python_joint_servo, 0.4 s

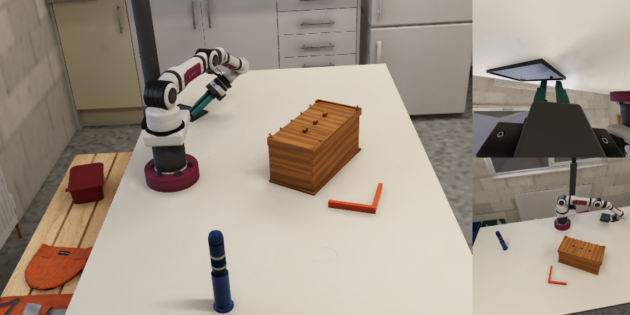R joints -69 85 37 -9 127 -7, 18 436 27, -74 -34 -57, 42 -91 0, 18. Camera 363 -1603 975, -8 87 -49, 100 5 -8
arm.servo_j([-1.205, 1.482, 0.638, -0.164, 2.215, -0.129])
arm.gripper.move(0.018)

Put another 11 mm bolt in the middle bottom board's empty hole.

arm.servo_j([-1.205, 1.486, 0.670, -0.125, 2.159, -0.105])
arm.gripper.move(0.010)
